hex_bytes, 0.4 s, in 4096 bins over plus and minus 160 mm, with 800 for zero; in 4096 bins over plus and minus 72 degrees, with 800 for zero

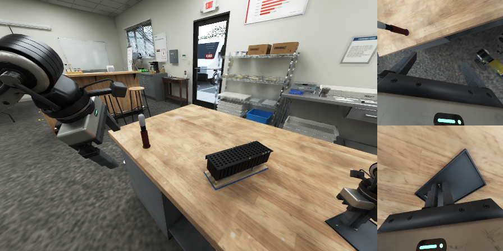R 528 467 223, -1 100 -3, 98 1 -22, 12. L -198 194 274, 11 91 41, 31 36 -88, 108. Base. Camera 482, 0 45 89, 100 0 0

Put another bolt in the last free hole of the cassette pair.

7FB7FC80E801804801FF080080080080080080004A800800800
